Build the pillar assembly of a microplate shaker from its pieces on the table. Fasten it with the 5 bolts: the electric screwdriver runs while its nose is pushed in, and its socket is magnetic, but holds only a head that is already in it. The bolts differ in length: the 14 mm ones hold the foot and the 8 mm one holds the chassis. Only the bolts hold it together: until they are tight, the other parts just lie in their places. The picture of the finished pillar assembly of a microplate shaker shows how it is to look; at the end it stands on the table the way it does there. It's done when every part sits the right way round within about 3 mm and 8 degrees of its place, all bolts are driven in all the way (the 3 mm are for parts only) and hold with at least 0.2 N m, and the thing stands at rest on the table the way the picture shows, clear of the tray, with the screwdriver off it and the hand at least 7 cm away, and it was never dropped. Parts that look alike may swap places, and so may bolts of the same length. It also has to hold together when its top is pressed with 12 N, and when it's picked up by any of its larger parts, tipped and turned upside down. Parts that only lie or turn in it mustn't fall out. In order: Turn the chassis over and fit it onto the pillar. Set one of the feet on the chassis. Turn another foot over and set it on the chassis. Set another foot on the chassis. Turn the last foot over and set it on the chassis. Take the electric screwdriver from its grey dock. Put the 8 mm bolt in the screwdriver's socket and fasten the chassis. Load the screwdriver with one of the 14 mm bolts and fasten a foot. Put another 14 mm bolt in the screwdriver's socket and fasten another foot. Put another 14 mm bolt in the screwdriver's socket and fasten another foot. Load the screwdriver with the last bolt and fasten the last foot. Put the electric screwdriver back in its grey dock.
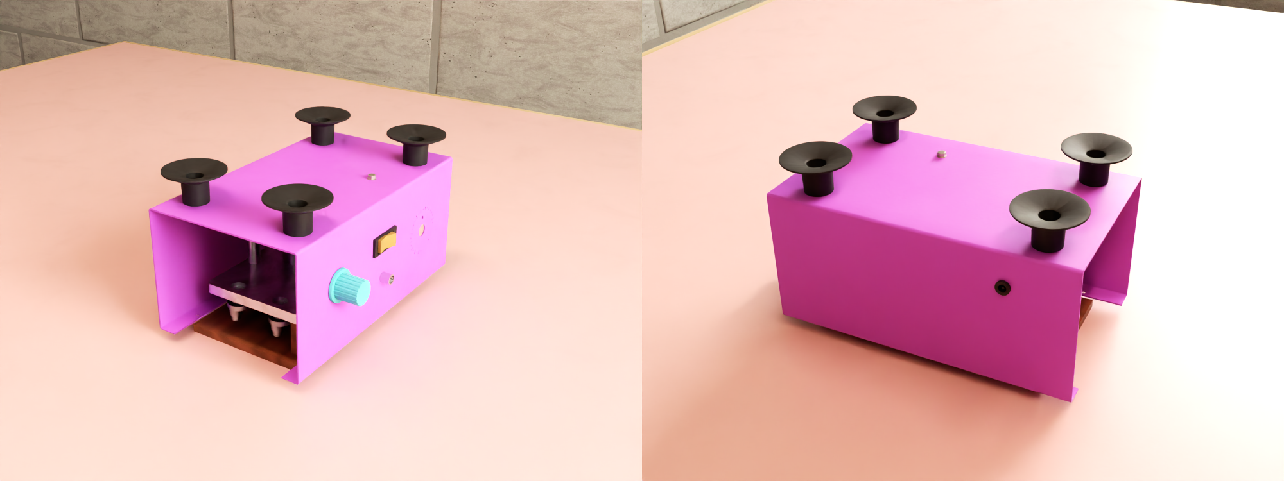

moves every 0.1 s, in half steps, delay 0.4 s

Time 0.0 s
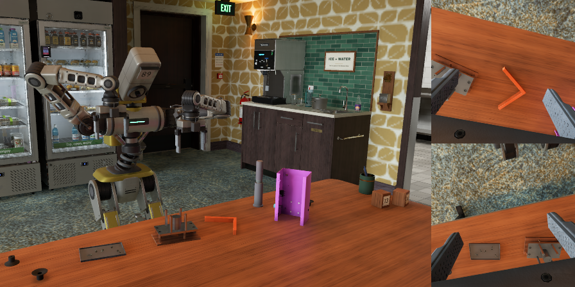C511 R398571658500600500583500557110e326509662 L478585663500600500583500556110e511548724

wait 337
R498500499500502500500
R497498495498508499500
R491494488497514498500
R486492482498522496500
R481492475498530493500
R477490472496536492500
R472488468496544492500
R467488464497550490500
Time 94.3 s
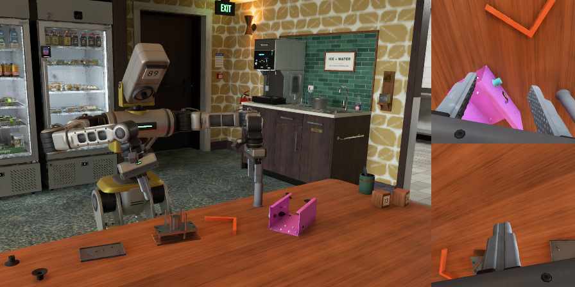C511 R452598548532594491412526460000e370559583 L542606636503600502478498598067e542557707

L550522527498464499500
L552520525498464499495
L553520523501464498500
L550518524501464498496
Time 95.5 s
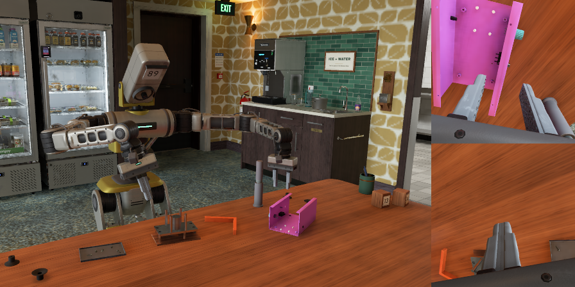C511 R452598548532594492412526460000e370560583 L573620651502600505416500555045e543562714

hold
hold
hold
hold
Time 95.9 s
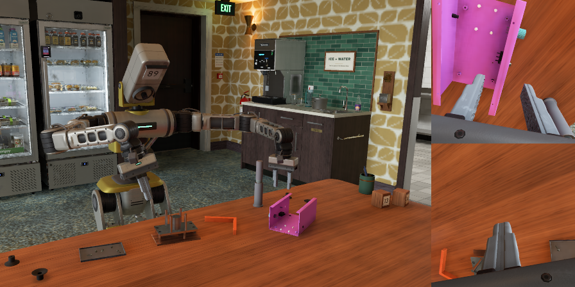C511 R452598548532594492412526460000e370560583 L574620651503600505416500554048e543562714

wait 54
L500510500
L500528500
L500548500
L500564503
L500566503
L500556503
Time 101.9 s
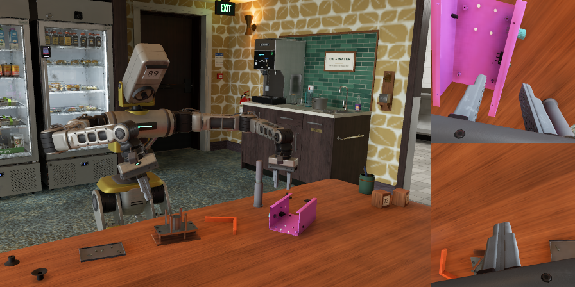C511 R452598548532594492412526460000e370560583 L574620651503600504416500554044e543562714

L502542501
L502528501
L502516501
L500506500
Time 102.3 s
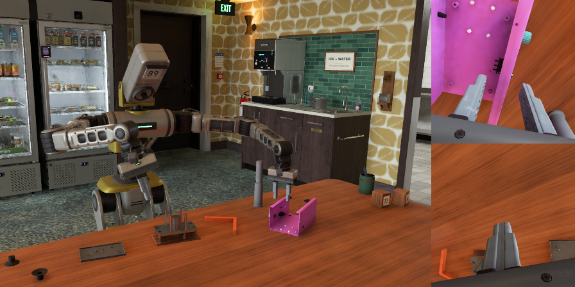C511 R452598548532594492412526460000e370560583 L574633651502600505416499554044e542566713

L500502500
hold
hold
hold
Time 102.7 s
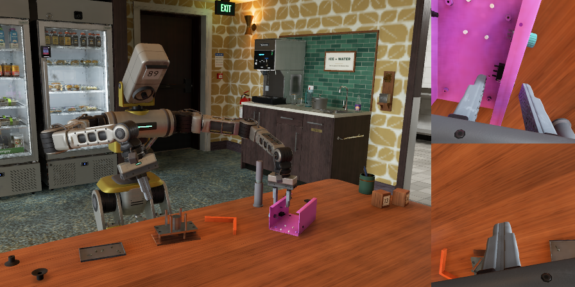C511 R452598548532594492412526460000e370560583 L574640651503600505416500554044e542568713

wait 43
L500500500500500500460
L500500500500500500460
L500500500500500500471
hold
hold
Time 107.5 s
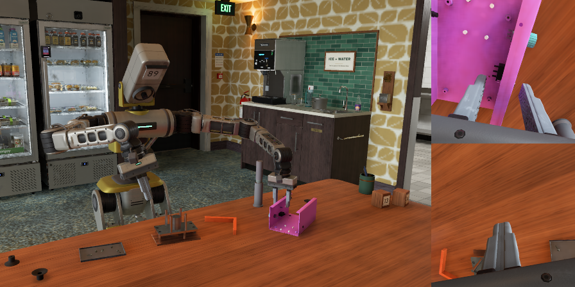C511 R452598548532594492412526460000e370560583 L574640651503600505416500554043e542569713

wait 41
L500492500
R501500506502500497500 L500470500
R501502511503500492500 L500442497
R499502514505500491500 L493422489500494497500
R500502516506500489514 L484426485500484497500
R501502518507498488507 L470444477500474500500
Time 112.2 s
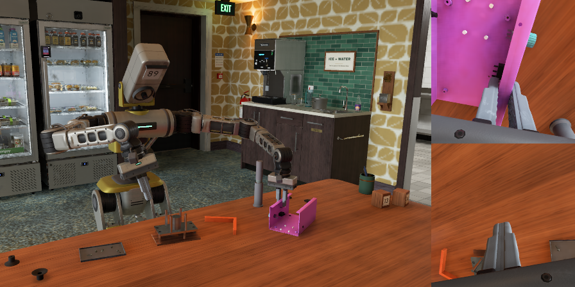C511 R452598548532594492412526460000e370560583 L574640652502600505416499554014e542569713

R500504520508498486500 L461462469502468501500
R501504521508500486500 L456472466503466502500
R501502521508500486504 L456478466503466502500
R501502521508498486500 L456478466502466501500
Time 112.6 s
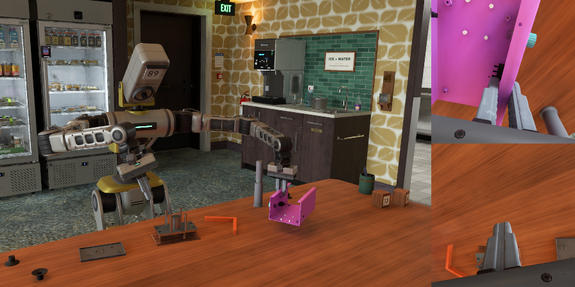C511 R452599551537593494414532461000e367561583 L573628651502600506414499551014e542565713

R501502521510498485503 L459478465503466500500e497488472
R500504523510500485500 L458478462503466500500
R498504522508500486500 L458480462502464501500
R498504522508500486500 L457480464502464501500
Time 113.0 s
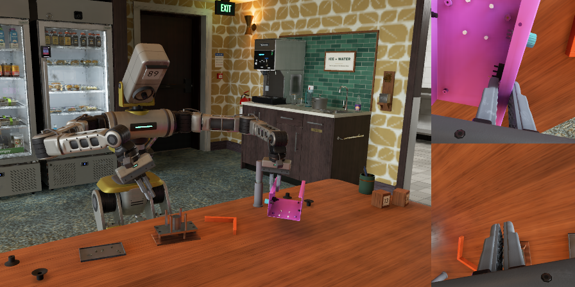C511 R453599555547588500418544462006e362565584 L563621643497600509403495525014e542563707

R501500521510498485503 L460478464503466500500
R500500523508498486500 L457478464503466500500
R500502523508500486500 L459480465504466501500
R500502523508500486500 L459480465504466501500
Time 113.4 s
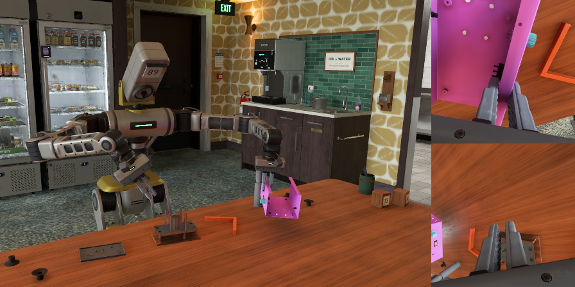C511 R453600560556582506424555465008e356567585 L554617636493599510400493499014e541562701

R498502522510498485503 L459478465503464500500
R500502520510498485500 L456478466503464500500
R498502522508500486500 L454478464503466502500
R501500521508500486500 L456480463503466502500e487488467
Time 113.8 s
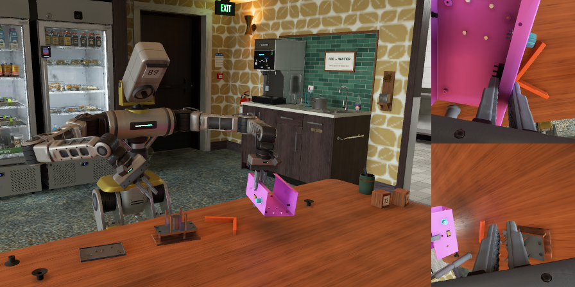C511 R453600564564576511430563468011e352570586 L546614629489599510403492476014e540561694

R500500520508500486503 L456480463504464501500
R500502523508498486500 L457480464504464501500
R500502523510498485500 L456482466504466501500
R501500521510500485500 L459482465504466501500
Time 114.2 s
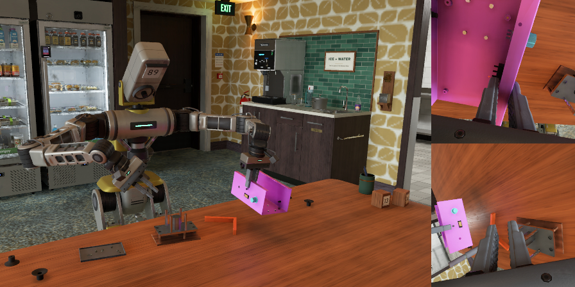C511 R453601569572568516437573472014e348574588 L537610622485598510414492450014e538560687

R500502523508500486503 L457480464506466502500
R498502522508498486500 L457478464506464502500
R498500522508498486500 L457478464504464501500
R498500522508500486500 L457478464503466502500
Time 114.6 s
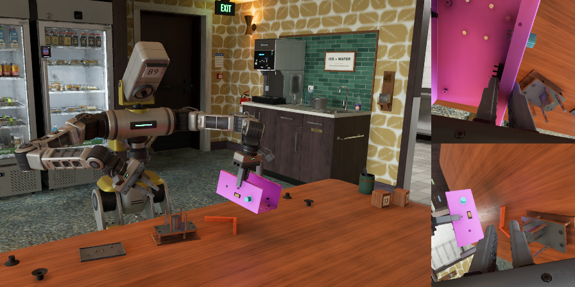C511 R453601574579558521447581477017e344576591 L526606613480598507433491427014e535558681

R500500520508500486503 L456480466505466504500
R500502520510498485500 L457480464506464502500
R500502520508498486500 L457480464504464501500
R500500520508500486500 L457478464506466502500
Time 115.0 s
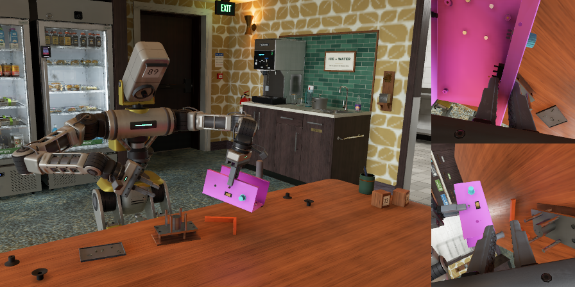C511 R453602579584548525456588482020e341580593 L517603605476597504455493411014e531557674

R499498517507500488500 L456478466505466504500
R499500514506500489500 L457478464505466504500
R499500512505500491503 L460480466504466501500
R499500512503500492500 L463482469506468502500
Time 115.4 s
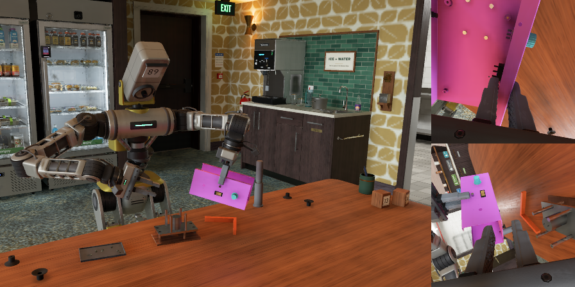C511 R453602583589537528465593488023e338583595 L507599597474596500481495402014e527555668

R498500509504500495500 L468484473503472502500
R501500506504500495500 L476488482503480502500
L486490489502488501500
hold
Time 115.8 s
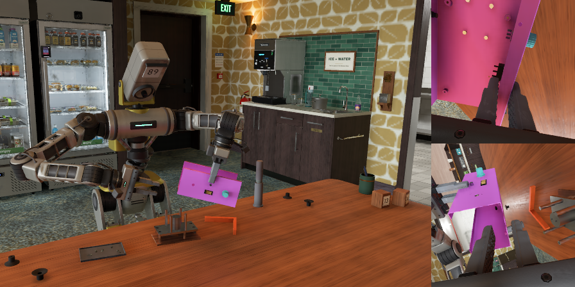C511 R453602586591528529473596492026e337586598 L498596589472596495507497400014e521553663

hold
L499496502503500502500
hold
L499496502
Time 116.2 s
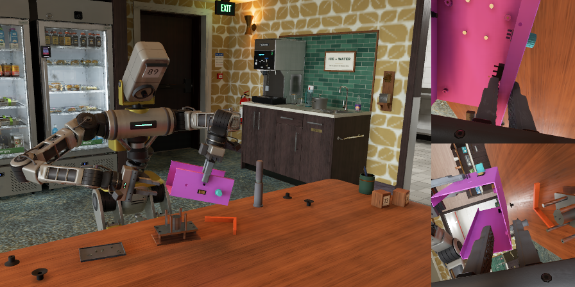C511 R453602587592524530476597494026e336588599 L493594584472596492523499403014e518552659

hold
hold
hold
hold
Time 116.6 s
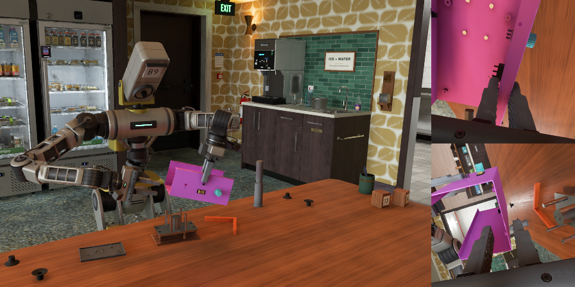C511 R453602587592524530476597494026e336588599 L492594584472596492524499403014e517552659

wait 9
R505502504
R523508510
R542512518
R555516520
R560516521
R560514521
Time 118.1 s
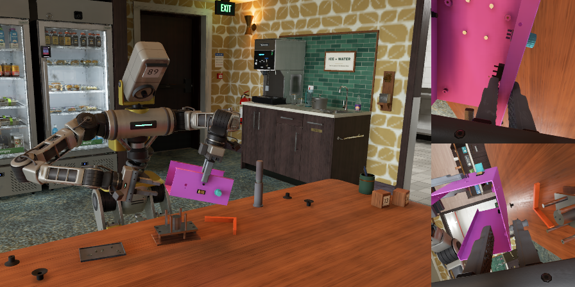C511 R454602588592524530476597494026e336588598 L492594584472596492524499403014e518552659

R556512519
R549512515
R540510514
R530508511
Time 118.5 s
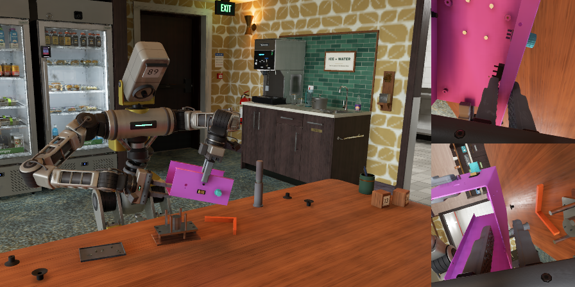C511 R466606592592524530476597494026e345591596 L492594584472596492524499403014e518552659

R521504509
R509504505
hold
R500500500
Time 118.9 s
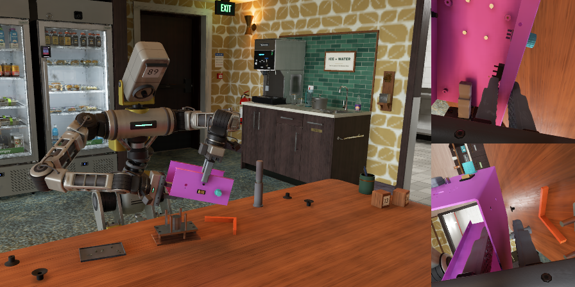C511 R476608595592524530476597494026e354594594 L492594584472596492524499403014e518552659

R500498500498502499474
hold
R500500500500500500500
R500500500
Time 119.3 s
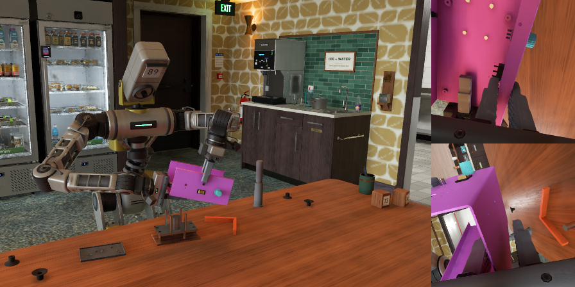C511 R478609596592524530476597494026e357594593 L492594584472596492524499403014e518552659

L499498502
hold
hold
hold
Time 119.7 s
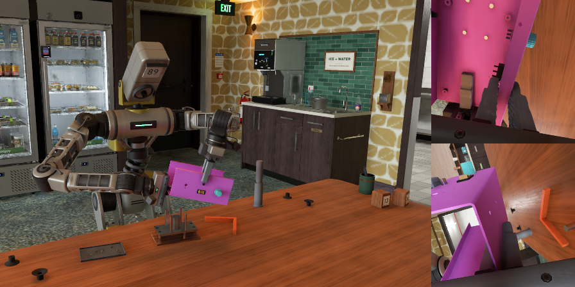C511 R479609596592524529477597493001e357594593 L492594584472596492524499403014e518552659

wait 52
L499498502500500500530
hold
hold
hold
L502498501
L508478503
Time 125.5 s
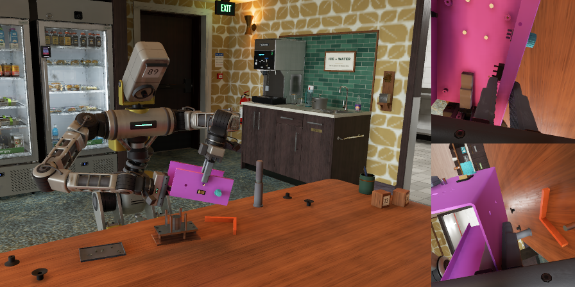C511 R479609596592525529476597493001e357594593 L492594584472596492524499403016e518552659

L515450504500500500505
L513432510498508496500
L504426518497518490507
L490442525495526486500
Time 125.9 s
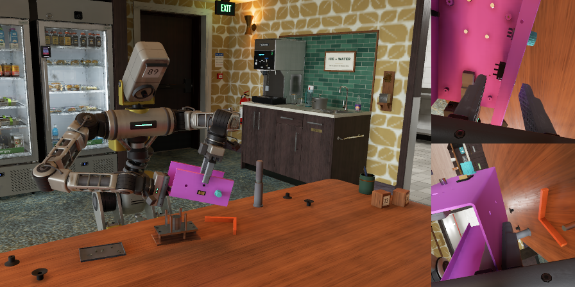C511 R479609596592525529475597494001e357594593 L492593584472596492524499403044e518552659

L478460528494530482506
L476474527494532482500
R497496500 L476480527494532482507
R491494498508502499500 L475486526494532482500
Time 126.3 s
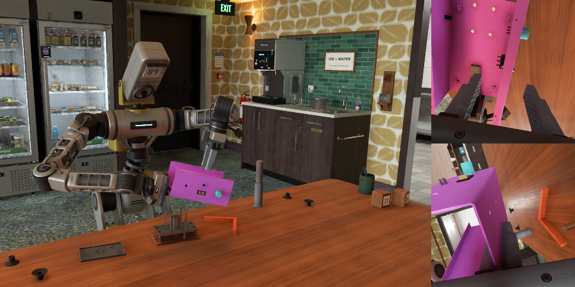C511 R479609596592526530475597494001e357594593 L495583586473596493520498402055e517545660

R484492498517504501500 L472490526495532483507
R478490496525506504500 L472492526495532483500
R474488495532506505500 L472496526494532482507
R469486494535506504500 L473500527494532482500
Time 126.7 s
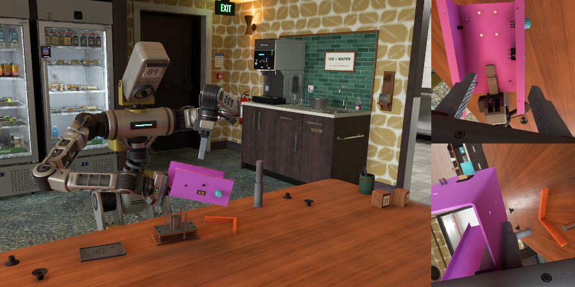C511 R479609596592525530475597494001e357594593 L491574591484598493497492400068e518540662

R468490495535506507500 L473502527495532483506
R468490493533508506500 L472504526494532485500
R468490493533508506500 L472508526492532484507
R468490493535506504500 L472512526494532482500
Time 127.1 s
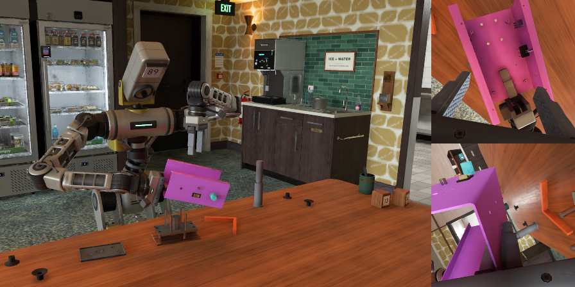C511 R474608595592524530471595512001e353592593 L484572598496599490469490406082e519538664

R469490491535506504500 L472514526495530483507
R470490489533506506500 L472518523495530483500
R469488491533506506500 L473522522494532482505
R471488492535508507500 L473522522494530482500
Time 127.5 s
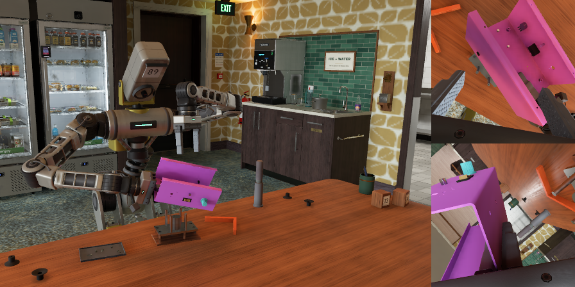C511 R467607593592522531467586538001e346591595 L478573603506599485446490416095e520536666

R472490493535508507500 L476520522495526486500
R472488493533506506500 L482516516497520490500
R472488493533506506500 L489512511498514493500
R472488493533506506500 L493506505
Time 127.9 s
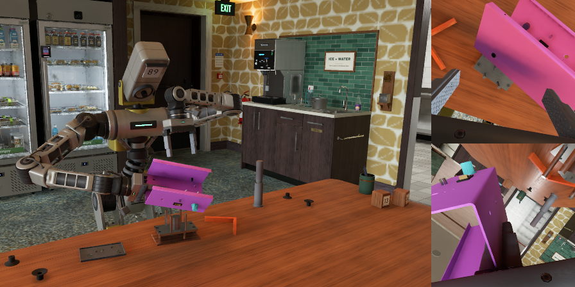C511 R460605591593520532464571560001e341589596 L473577608514596478427495432107e520536666

R472490496533506506500 L498502503
R474490495533506506500 L499500502500500500500
R475488496533506506500
R477488497533506506500 L500500500
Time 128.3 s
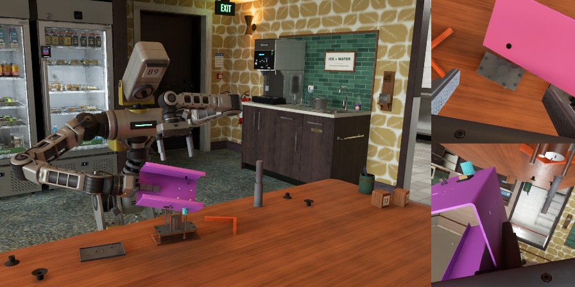C511 R454603589593518532464550579001e336585598 L469581612519594472417500444107e519536665

R477488497533506506500
R476488499533504506500
R476488499533504506500
R477488497533504506500
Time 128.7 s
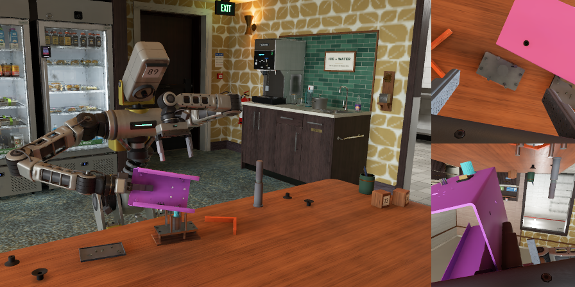C511 R448602588594516531465525590001e331582600 L468581612519594472417500445107e519536665

R478488496533504506500
R480488497533504506500
R478488498533506506500
R479488501533504506500
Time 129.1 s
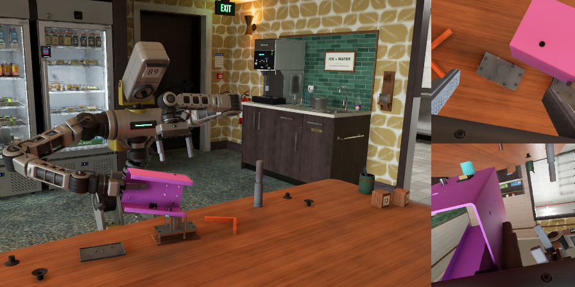C511 R444600588594514532468502595001e327579601 L468581612519594472417500445107e519536665

R479490501535504504500
R482488501535504504500
R484490500535504507500
R486488502535502507500
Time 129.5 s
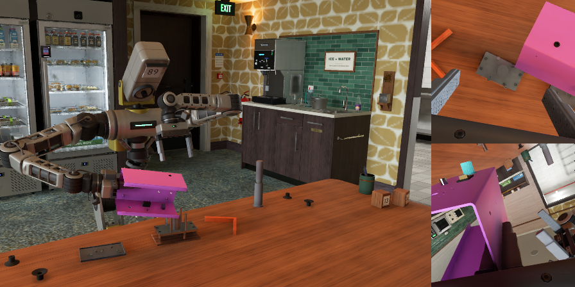C511 R438598587594512531473472592001e324576603 L468581612519594472417500445107e519536665

R485490503533502506500
R485490503533502506500
R485490503536504506500
R486488502536504506500
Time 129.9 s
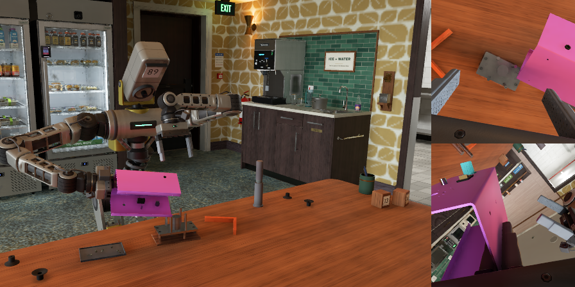C511 R434597587595509531477450584001e321574605 L468581612519594472417500445107e519536665

R486490502535502504500
R485488503533502506500
R485490503535502507500
R486488502536502506500
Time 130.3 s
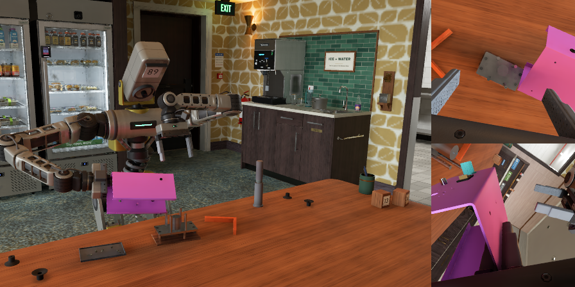C511 R431595588595507531484426565001e319571607 L468581612519594472417500445107e519536665

R488486503536504506500
R488488503535504504500
R486490505535502504500
R488492503533502506500
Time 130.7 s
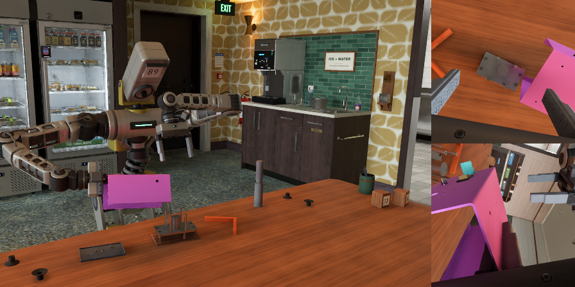C511 R427593588595505531491411544001e317569608 L468581612519594472417500445107e519536665

R489492501529502505500
R492492501522502502500
R495492503516500500500
R496494502508500499500
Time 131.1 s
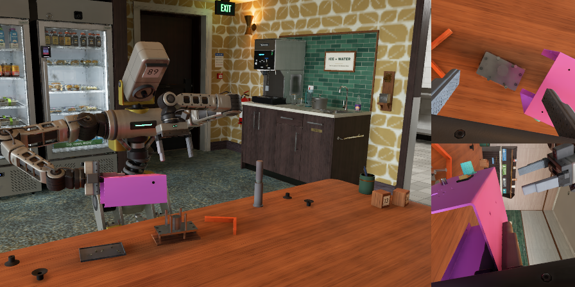C511 R425591589595502530496402519001e315567610 L468581612519594472417500445107e519536665

R499496502504500498500
hold
hold
hold
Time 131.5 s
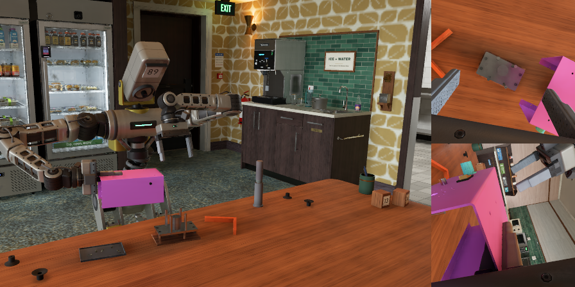C511 R423590589596501529500400503001e314565612 L468581612519594472417500445107e519536665

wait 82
R502498501
R518502509
R541510519
R562518531
R577522538
